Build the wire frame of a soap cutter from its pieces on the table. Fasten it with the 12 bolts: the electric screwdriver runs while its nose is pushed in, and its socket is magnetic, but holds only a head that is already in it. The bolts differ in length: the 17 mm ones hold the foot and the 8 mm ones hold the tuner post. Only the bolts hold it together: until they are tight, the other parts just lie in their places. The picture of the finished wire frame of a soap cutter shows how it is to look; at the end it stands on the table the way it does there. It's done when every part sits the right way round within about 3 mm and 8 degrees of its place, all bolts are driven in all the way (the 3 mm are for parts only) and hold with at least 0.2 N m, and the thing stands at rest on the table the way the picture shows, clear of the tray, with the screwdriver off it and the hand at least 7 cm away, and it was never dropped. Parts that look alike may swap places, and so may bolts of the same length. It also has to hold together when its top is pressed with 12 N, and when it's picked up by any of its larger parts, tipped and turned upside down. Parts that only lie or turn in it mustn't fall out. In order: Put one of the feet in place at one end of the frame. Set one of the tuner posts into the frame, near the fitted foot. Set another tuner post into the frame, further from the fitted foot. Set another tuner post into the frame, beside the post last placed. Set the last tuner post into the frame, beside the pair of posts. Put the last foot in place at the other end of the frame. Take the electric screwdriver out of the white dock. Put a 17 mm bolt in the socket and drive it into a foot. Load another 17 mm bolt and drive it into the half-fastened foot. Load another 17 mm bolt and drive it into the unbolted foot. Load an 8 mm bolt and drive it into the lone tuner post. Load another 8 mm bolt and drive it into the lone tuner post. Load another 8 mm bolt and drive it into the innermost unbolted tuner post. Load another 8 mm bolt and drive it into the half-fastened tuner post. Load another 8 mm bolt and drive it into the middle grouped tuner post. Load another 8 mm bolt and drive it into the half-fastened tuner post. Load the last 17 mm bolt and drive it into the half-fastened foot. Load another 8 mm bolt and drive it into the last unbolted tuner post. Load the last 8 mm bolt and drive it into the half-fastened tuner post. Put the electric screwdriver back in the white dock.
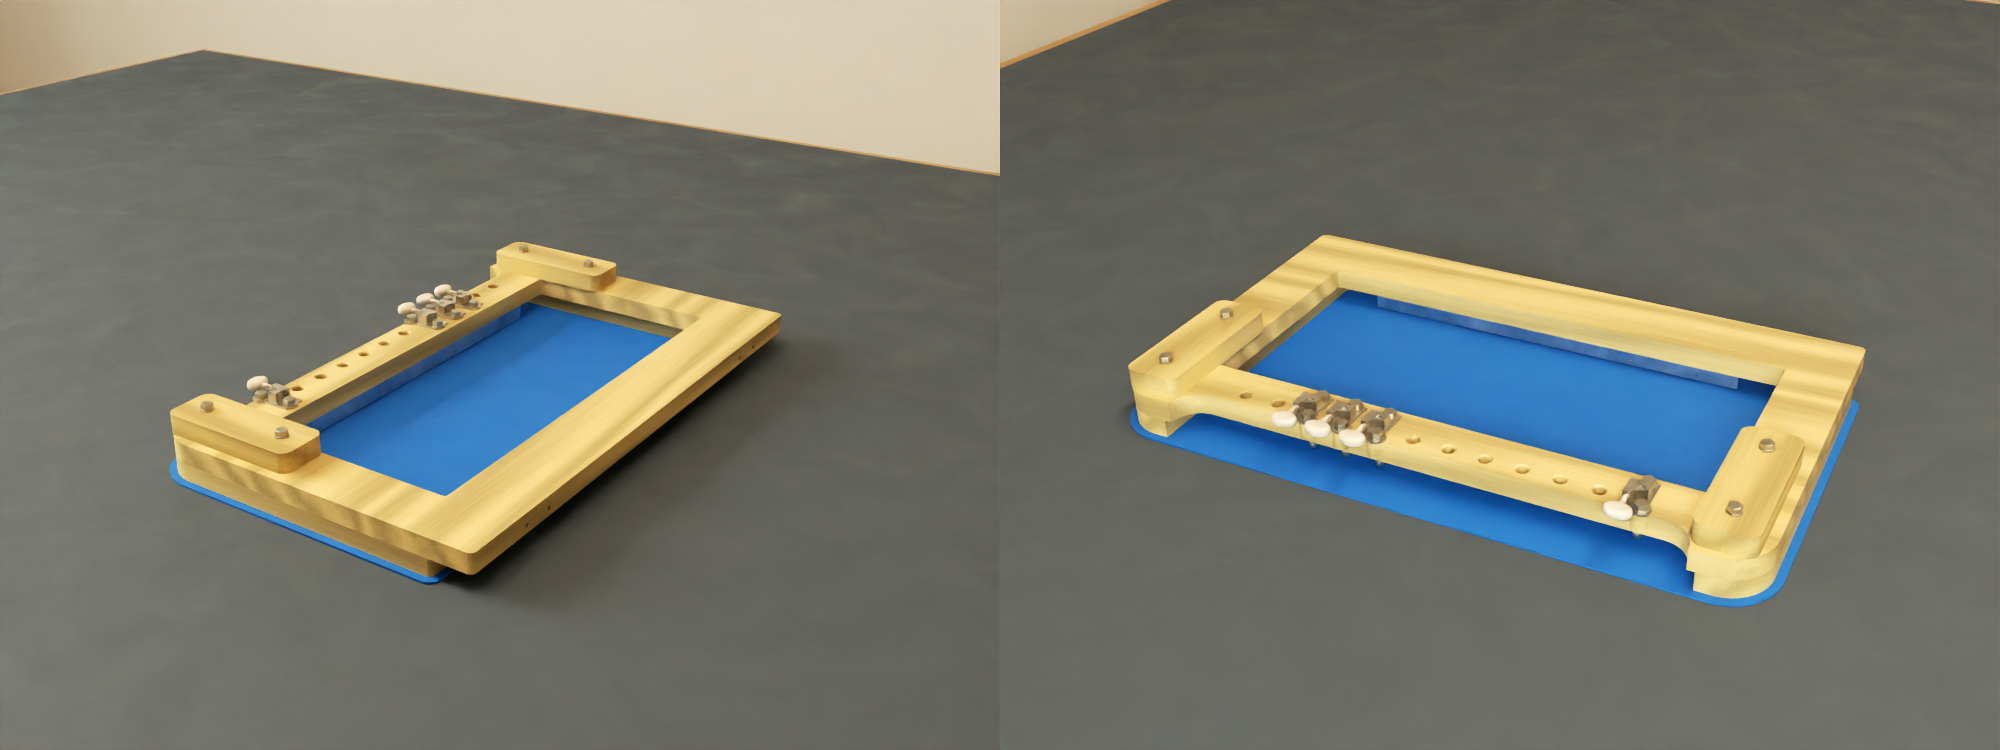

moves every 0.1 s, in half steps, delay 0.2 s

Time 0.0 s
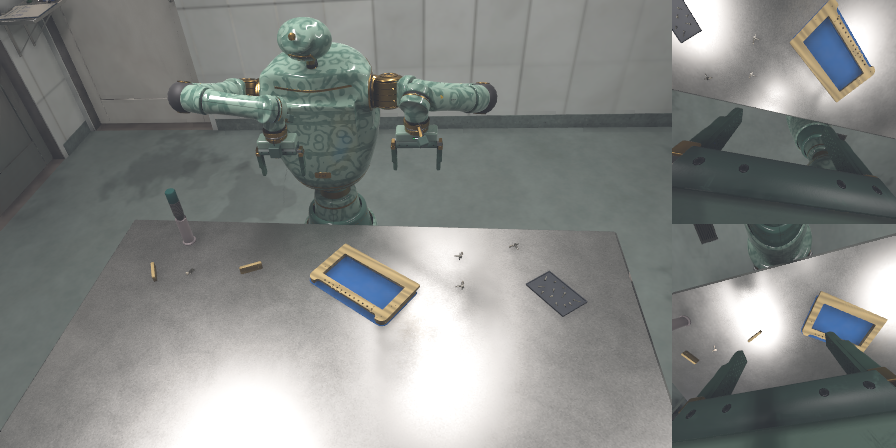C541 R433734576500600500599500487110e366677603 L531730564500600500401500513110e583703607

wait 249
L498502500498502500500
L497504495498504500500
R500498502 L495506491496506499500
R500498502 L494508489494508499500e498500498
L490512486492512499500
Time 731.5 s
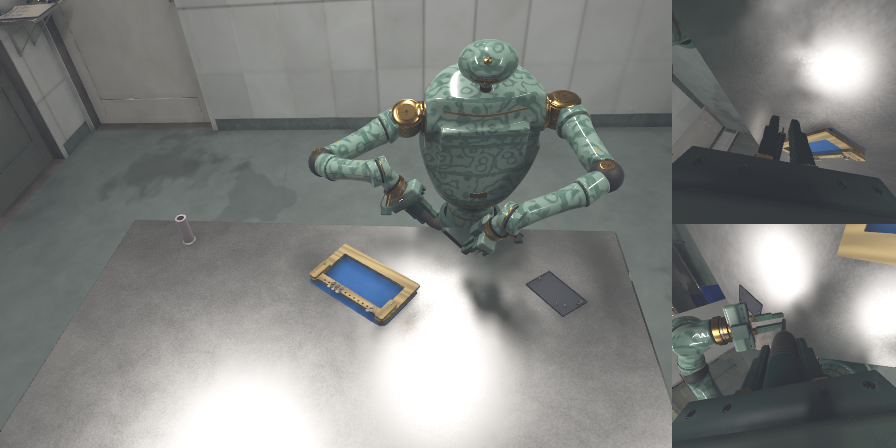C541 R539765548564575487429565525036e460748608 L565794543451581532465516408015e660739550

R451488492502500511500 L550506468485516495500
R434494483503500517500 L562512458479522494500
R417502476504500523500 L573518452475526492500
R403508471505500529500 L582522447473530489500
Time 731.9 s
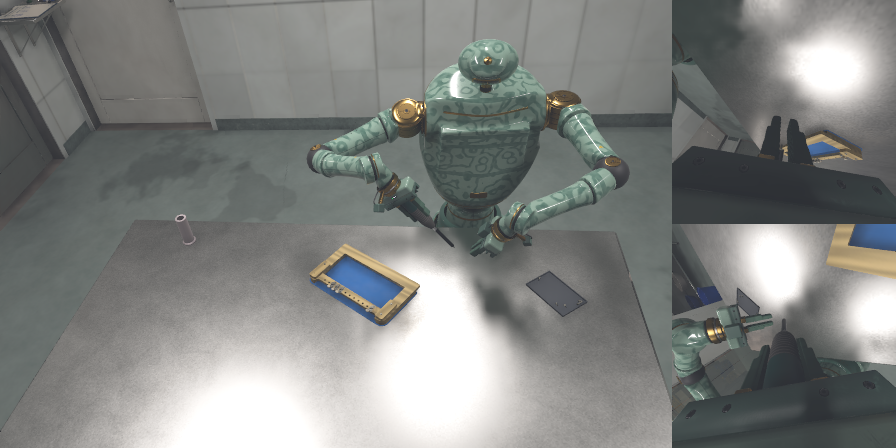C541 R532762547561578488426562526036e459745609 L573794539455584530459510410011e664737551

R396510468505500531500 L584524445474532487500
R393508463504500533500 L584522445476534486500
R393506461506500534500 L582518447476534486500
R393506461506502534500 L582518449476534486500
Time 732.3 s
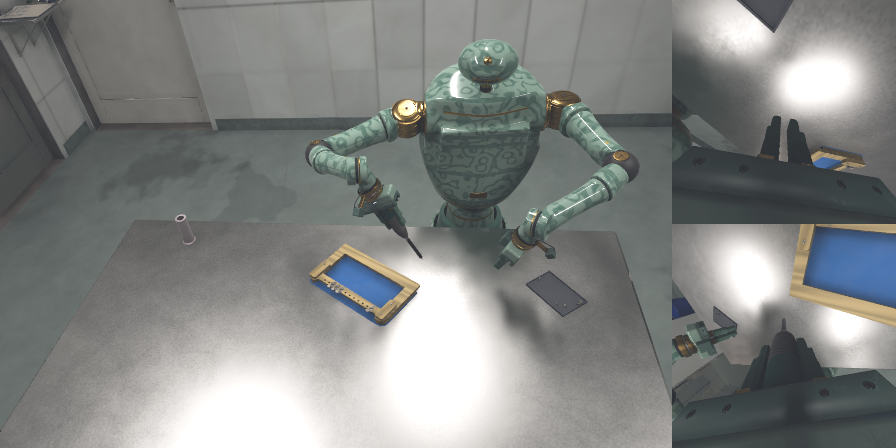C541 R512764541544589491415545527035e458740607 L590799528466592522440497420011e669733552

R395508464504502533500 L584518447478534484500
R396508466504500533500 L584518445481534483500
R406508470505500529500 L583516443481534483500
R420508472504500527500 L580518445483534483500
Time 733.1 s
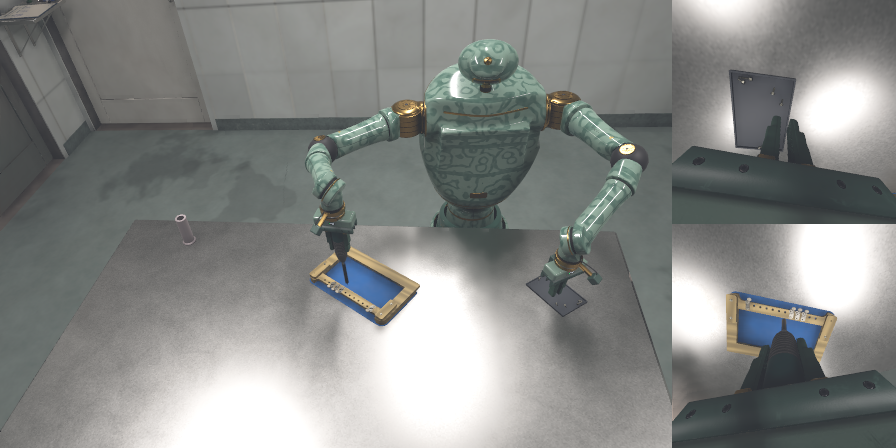C541 R472769526502600499404503530036e463730598 L625807505495600505408497462011e674729553

R498510502 L514502492497506495500
R500506502500500502500
hold
R502498500
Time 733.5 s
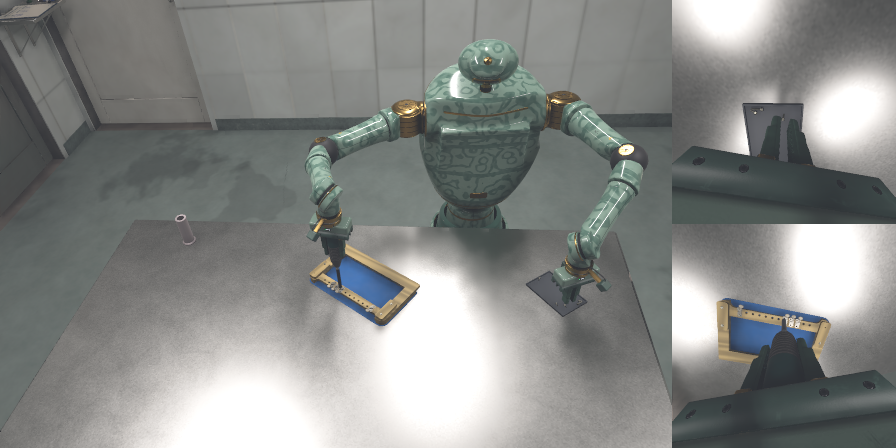C541 R469773525500600499404500530036e463732597 L632809500501600501404501471011e674729553

hold
hold
R500496502
hold
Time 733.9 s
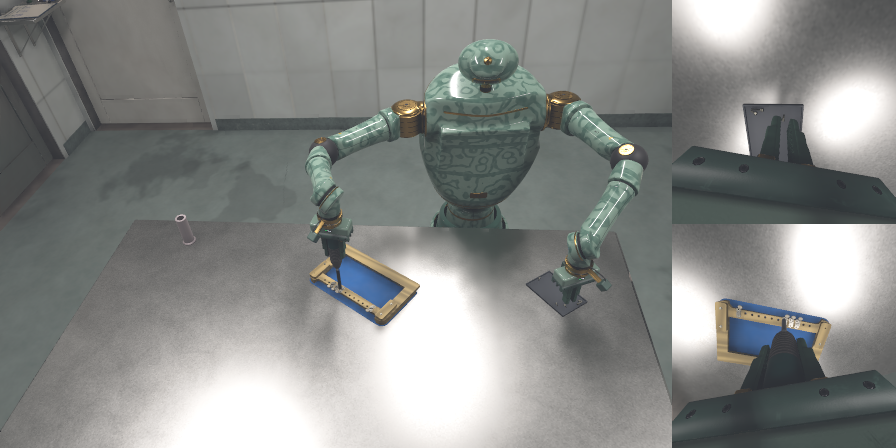C541 R469773525499600499404500530036e463732597 L632809500501600500404501471011e674729553

hold
hold
hold
hold
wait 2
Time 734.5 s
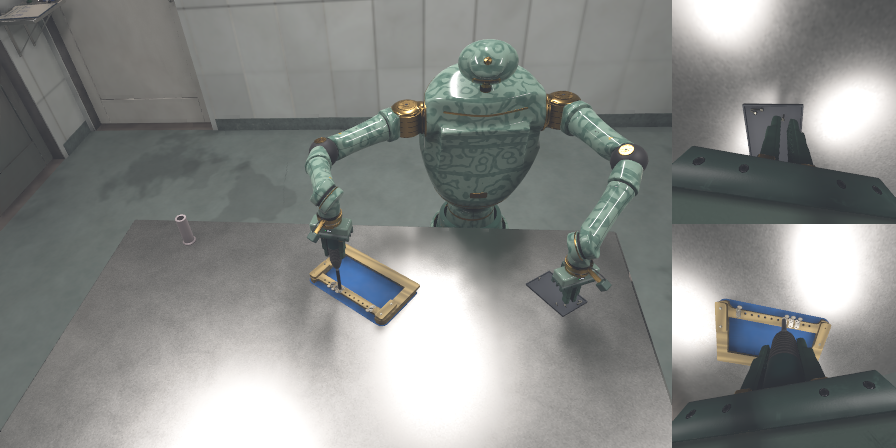C541 R469773525499600499404500530036e463732597 L632809500501600500404501471011e674729553

hold
hold
hold
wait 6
R502498502
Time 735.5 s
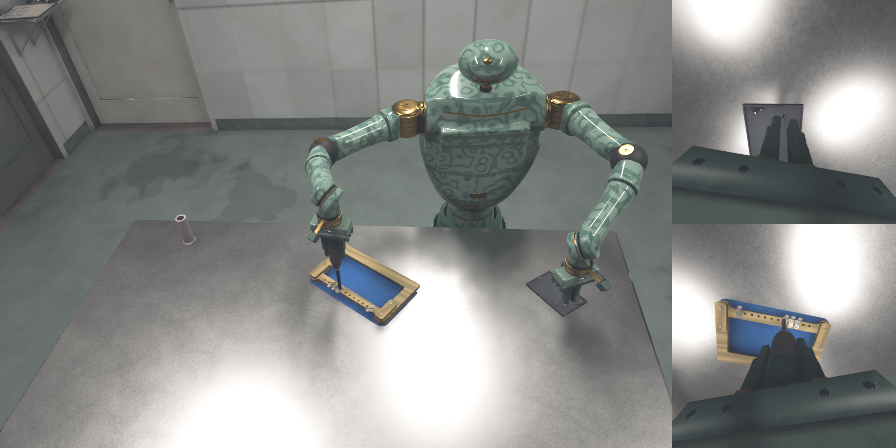C541 R469773525499600499404500530036e463732597 L632809500501600500404501471011e674729553

R502500500
R502504500
R502504502
hold
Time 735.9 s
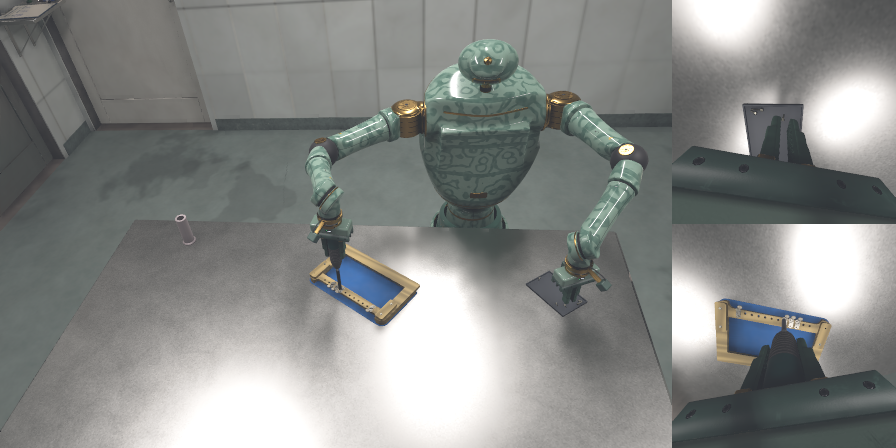C541 R469774525499600499404500530036e463732597 L632809500501600500404501471011e674729553

R500498502
R500500500
R502500500
hold
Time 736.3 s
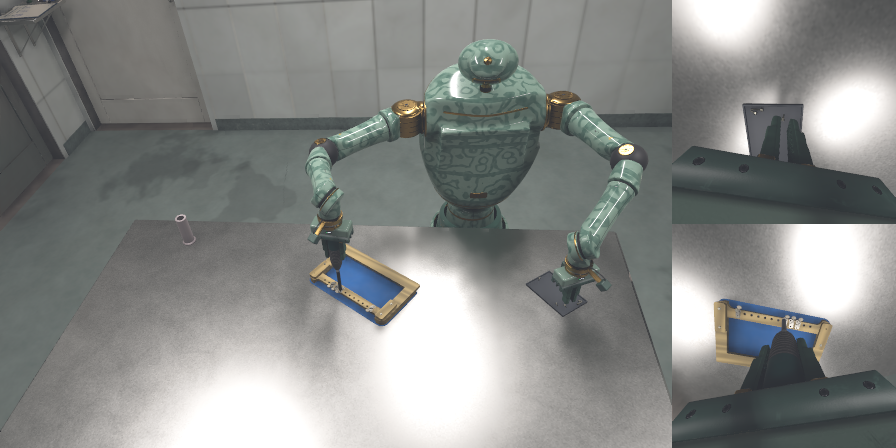C541 R469775525499600499404500530036e463733597 L632809500501600500404501471011e674729553

R504498503
R501498504
R499498504
R497498504
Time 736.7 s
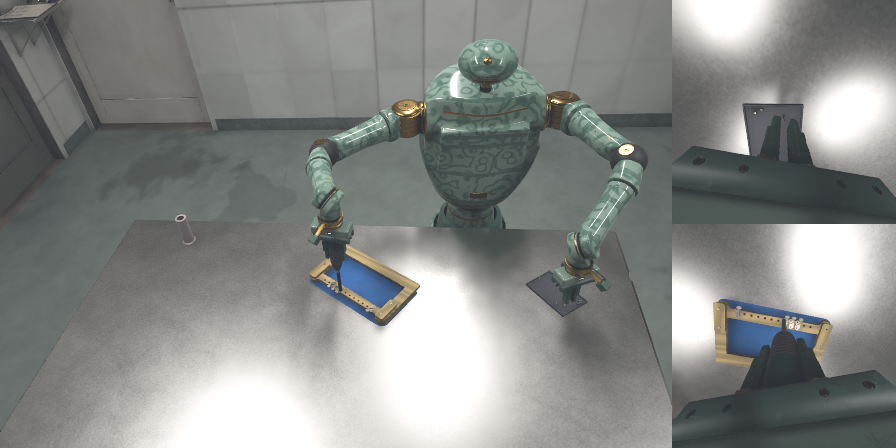C541 R469776525499600499404499530036e463733597 L632809500501600500404501471011e674729553

R498498502
R500498500
R502498498
R504500499
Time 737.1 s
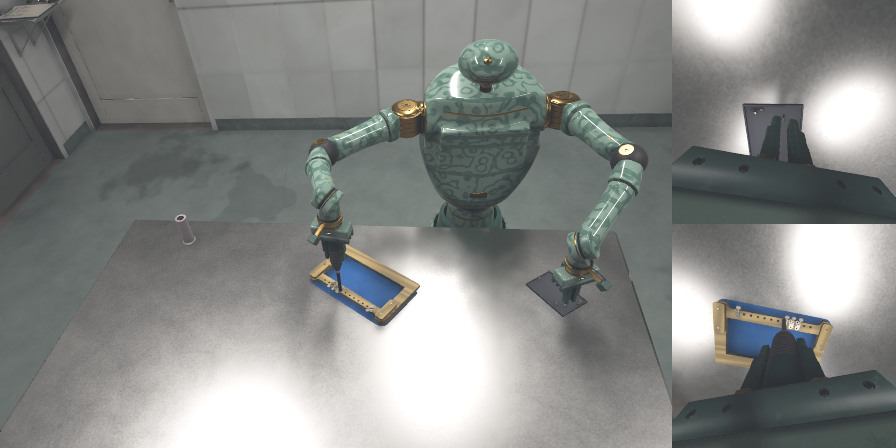C541 R469776525500600499404500529036e463733598 L632809500501600500404501471011e674729553

hold
R504498503
R501498504
R499498506
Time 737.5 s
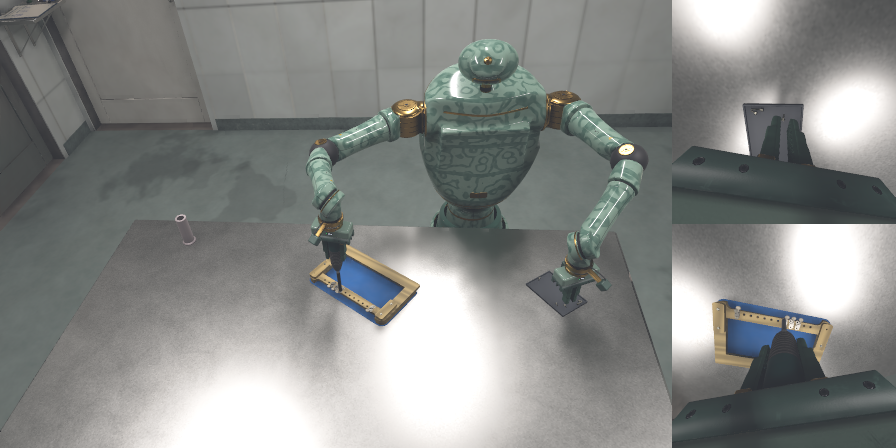C541 R469776525499600499404499530036e463733597 L632809500501600500404501471011e674729553

R497498504
R496498501
R498498500
R502498500
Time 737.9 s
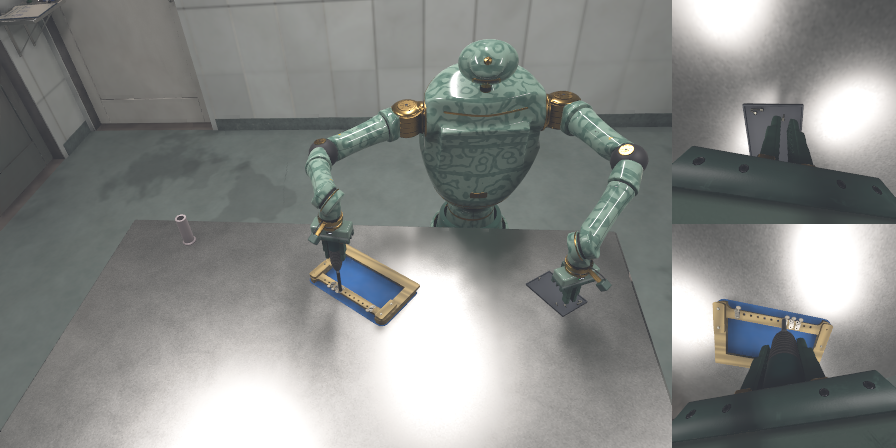C541 R469776525499600498404500529036e463733598 L632809500501600500404501471011e674729553

R504498501
hold
hold
hold
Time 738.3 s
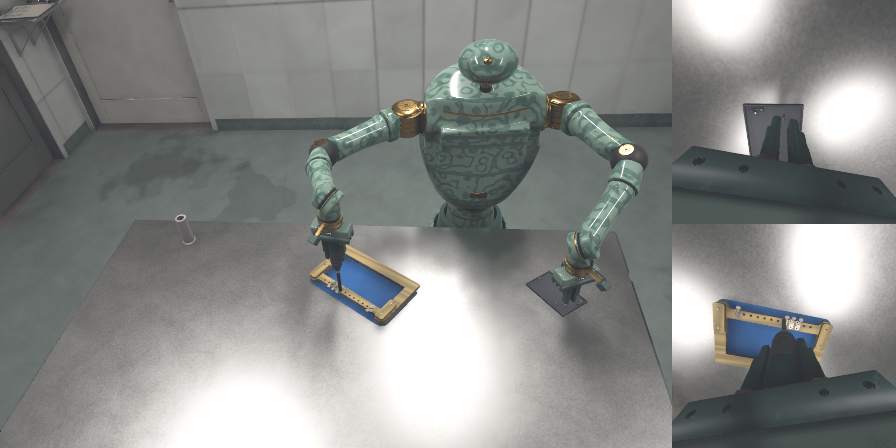C541 R469776525499600499404499530036e463733597 L632809500501600500404501471011e674729553

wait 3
Re499486504
hold
R500502502
R502506502
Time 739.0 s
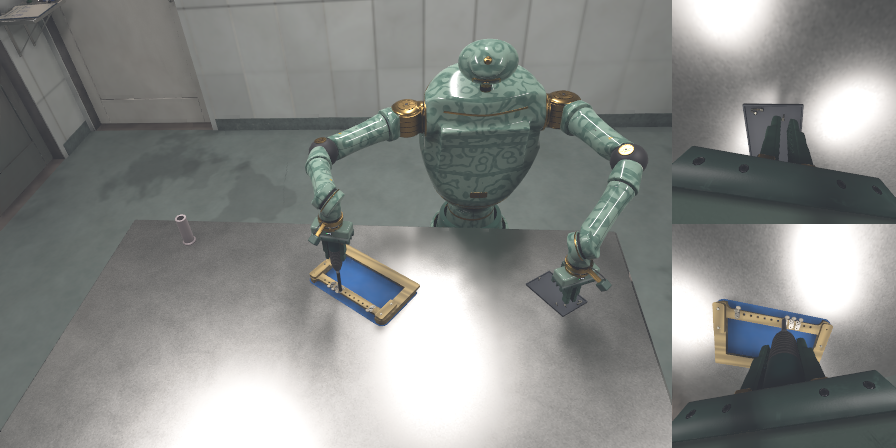C541 R469776525499600499404499530036e463731598 L632809500501600500404501471011e674729553

R500508500
R500508500
R500508502
R500508502
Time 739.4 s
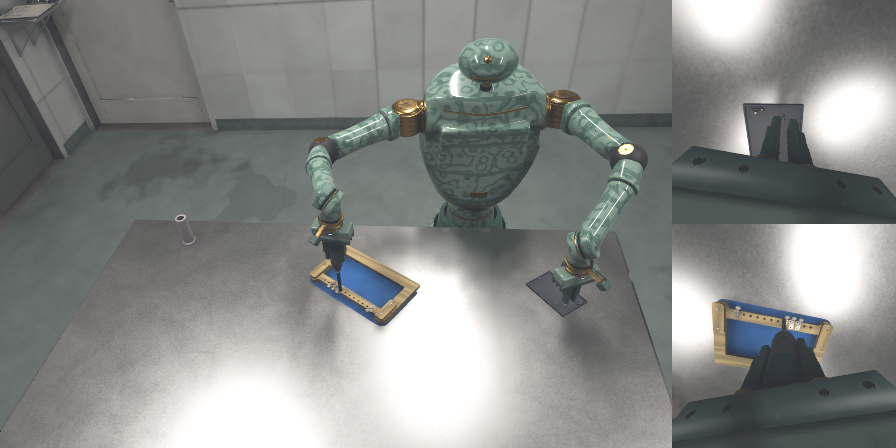C541 R469777525499600499404499530036e463732598 L632809500501600500404501471011e674729553

hold
R500508500
R500510500
hold
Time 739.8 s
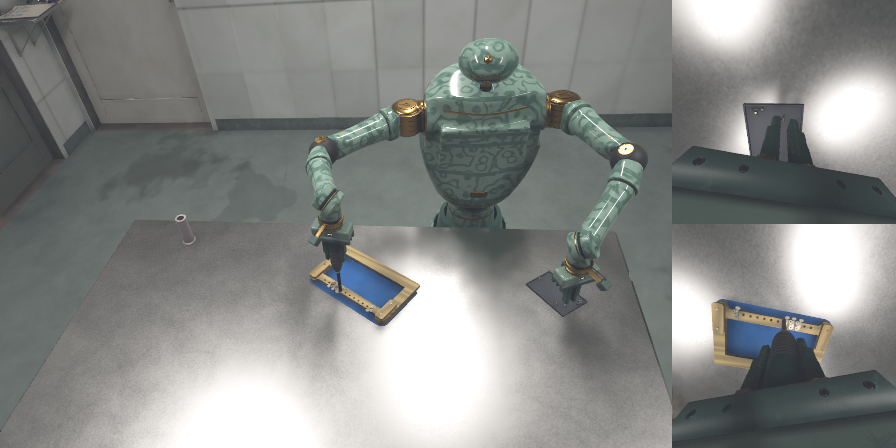C541 R469777525499600499404499530036e463732598 L632809500501600500404501471011e674729553

R500510502
hold
R500510500
R500512500
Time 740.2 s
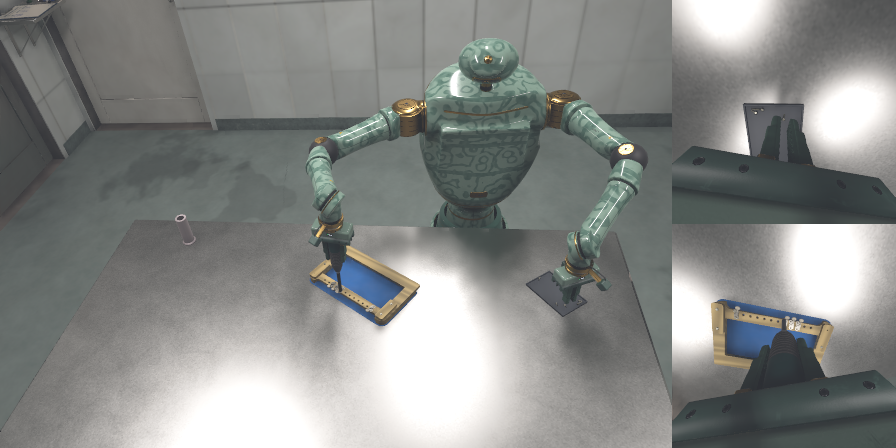C541 R469777525499600499404499530036e463732598 L632809500501600500404501471011e674729553

hold
hold
hold
hold
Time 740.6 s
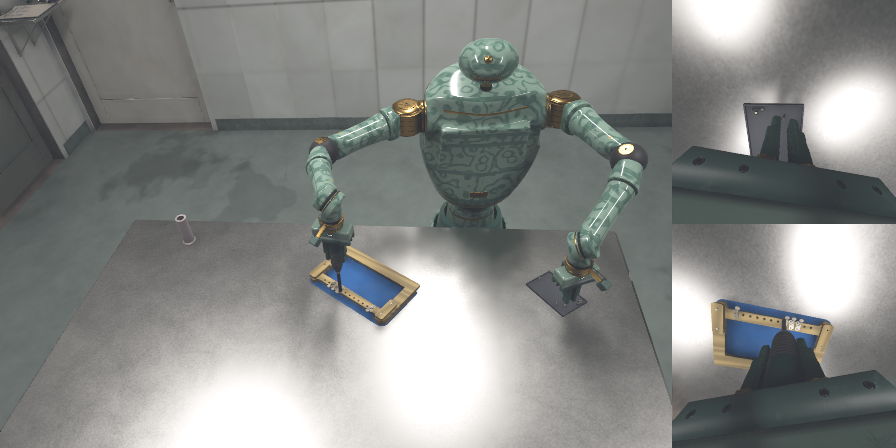C541 R469778525499600499404499530036e463732598 L632809500501600500404501471011e674729553

hold
hold
hold
R500512502
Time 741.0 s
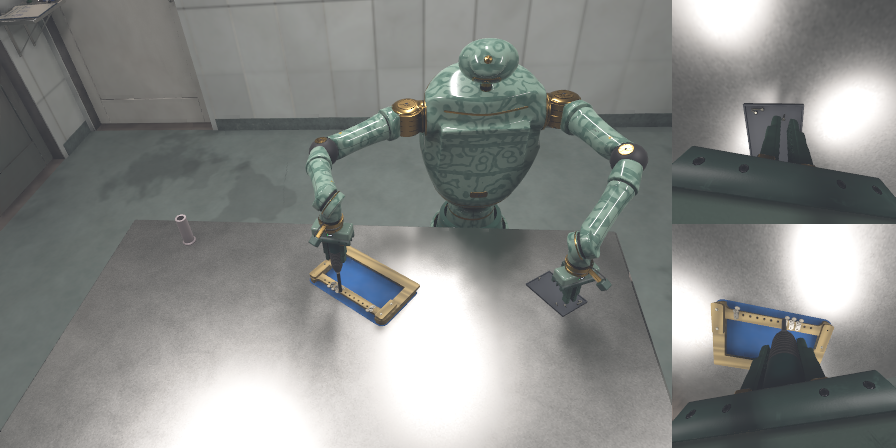C541 R469778525499600499404499530036e463732598 L632809500501600500404501471011e674729553

hold
hold
hold
hold
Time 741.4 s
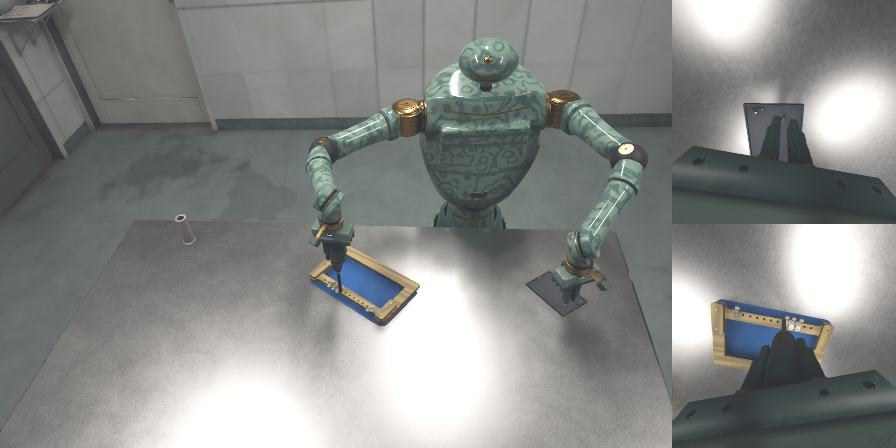C541 R469778525499600498404499530036e463732598 L632809500501600500404501471011e674729553

R500512502
hold
hold
hold
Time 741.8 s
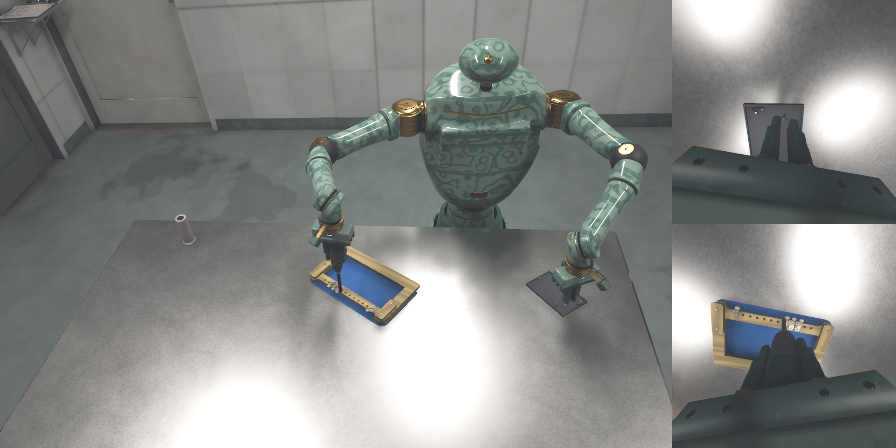C541 R469778525499600498404499529036e463732598 L632809500501600500404501471011e674729553

hold
hold
hold
hold
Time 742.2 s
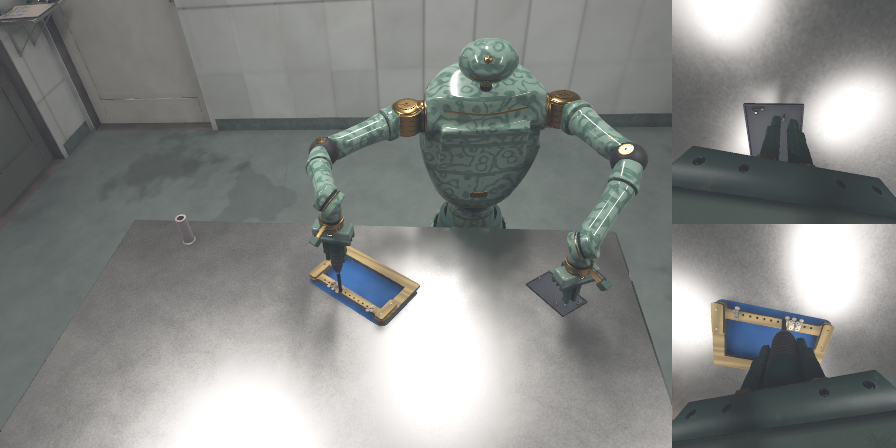C541 R469778525499600498404499530036e463732598 L632809500501600500404501471011e674729553

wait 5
R500492500
R500466500
R500464502
R501474504
hold
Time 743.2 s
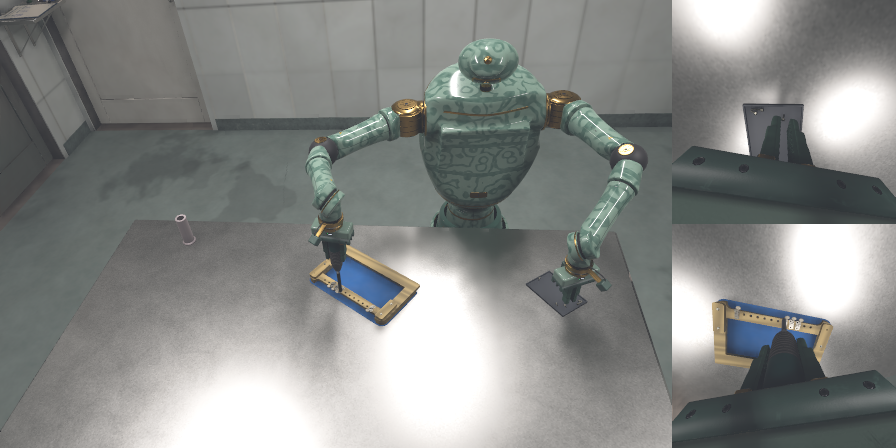C541 R469775525499600499404499530036e463731597 L632809500501600500404501471011e674729553

R500496500
R500496500
hold
hold
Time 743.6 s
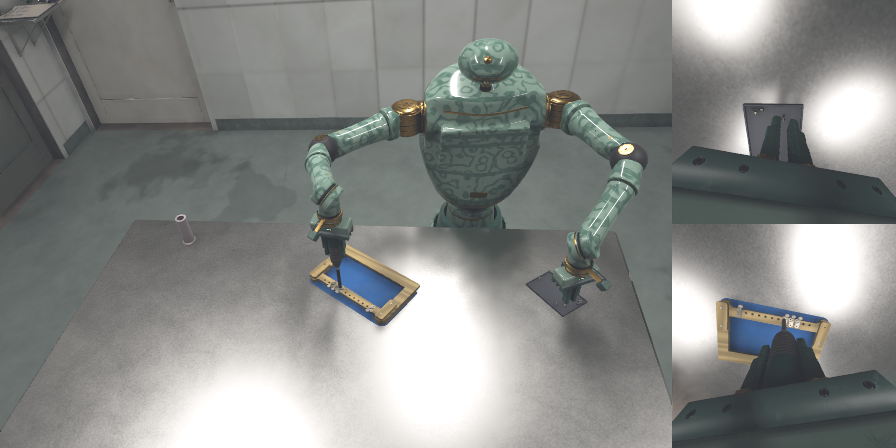C541 R469772525499600499404500530036e463730597 L632809500501600500404501471011e674729553

hold
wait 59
L500500502
L499506504500504500500
L499512506500506500500
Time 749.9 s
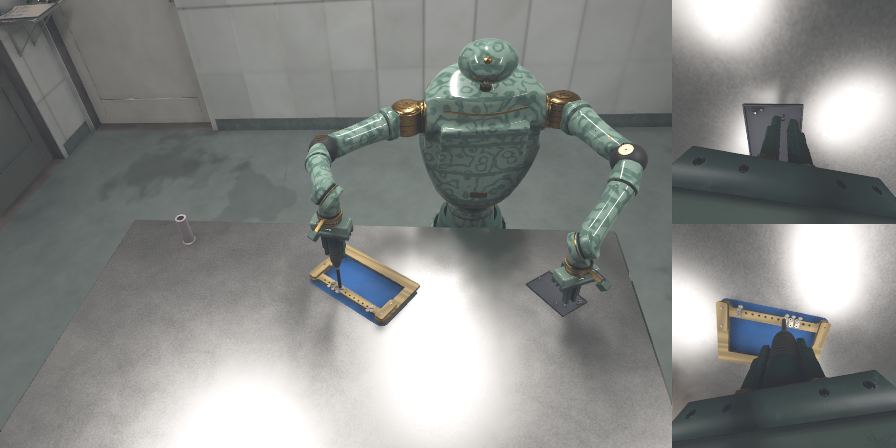C541 R469772525499600499404500530036e463730597 L632809500501600500404501471011e674729553

L499518506500508500500
L499522506500508500500
L499524506498506500500
L501522506498506500500
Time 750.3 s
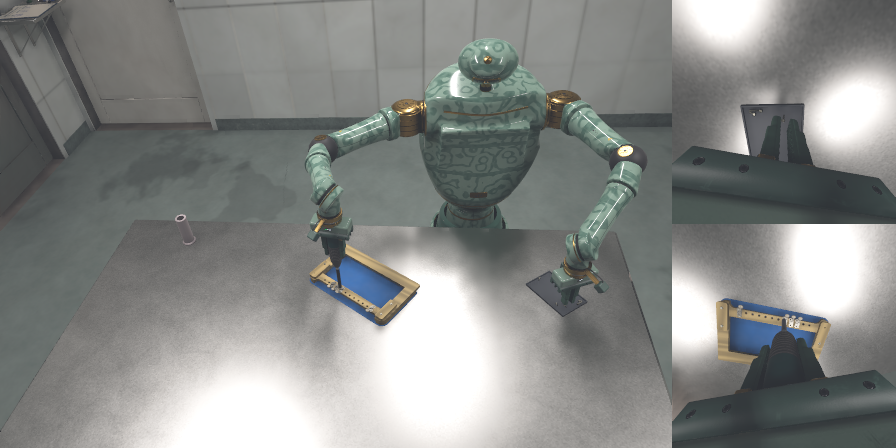C541 R469772525499600499404500530036e463730597 L631812501501600501403501475011e673731553

L501516504
L502510500
L500506500
L500504502
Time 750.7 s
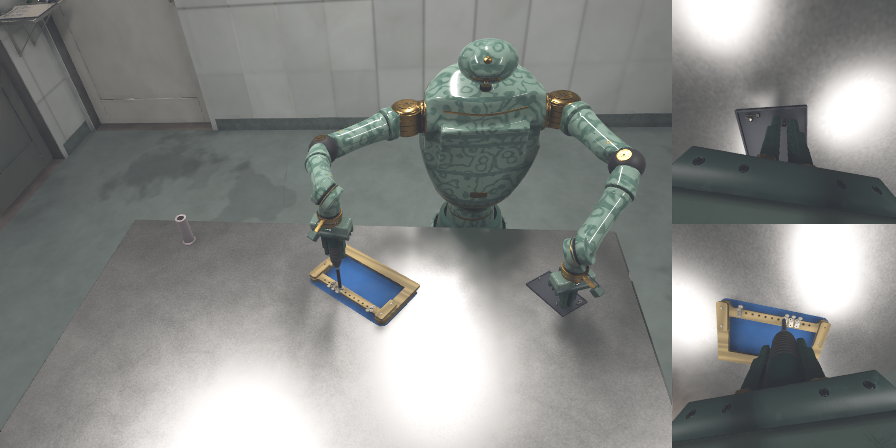C541 R469772525499600499404500530036e463730597 L631816501502600500402502479011e673733553

L502502502
hold
L502502500
hold
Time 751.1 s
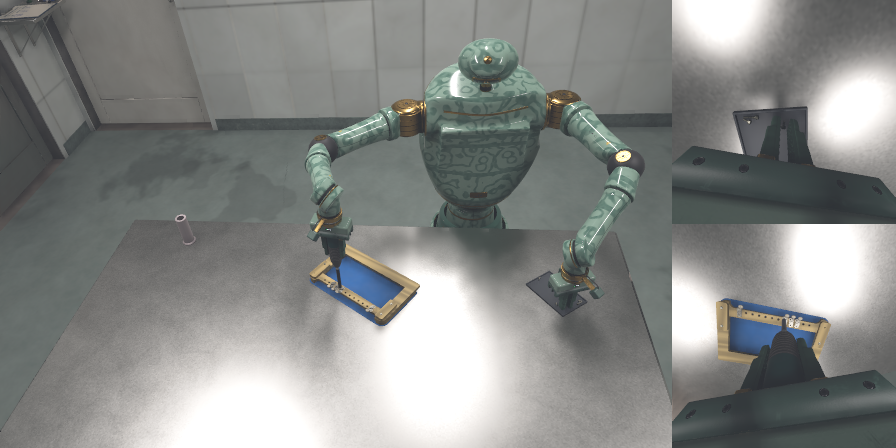C541 R469772525499600499404500530036e463730597 L631817501501600500402501479011e673734553

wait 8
L502502500500500500496
hold
hold
L502502502500500500497
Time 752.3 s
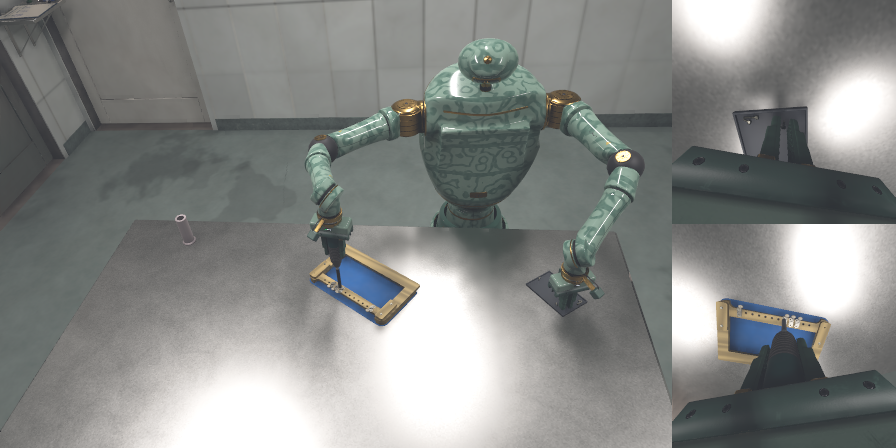C541 R469772525499600499404500530036e463730597 L631817501501600500402501479010e673734553

hold
hold
L502502502500500500504
hold
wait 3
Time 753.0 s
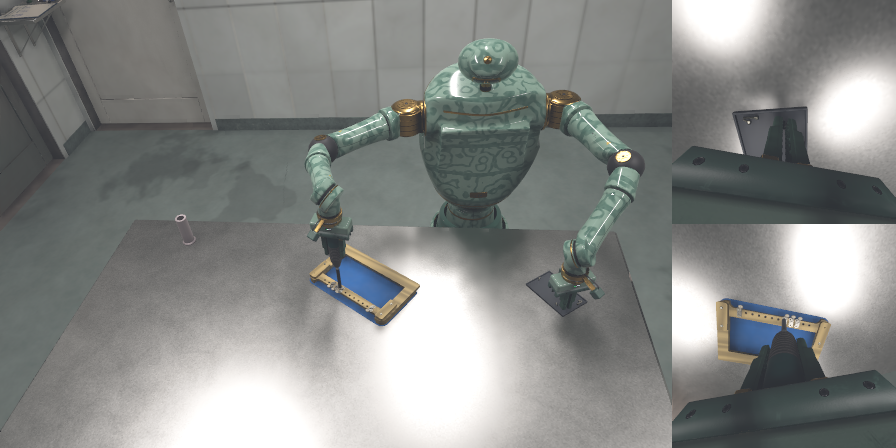C541 R469772525499600499404500530036e463730597 L631817501501600500402501479006e673734553

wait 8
L501500504
L503500509
L504500515
L503500517
L503498517
L504498513
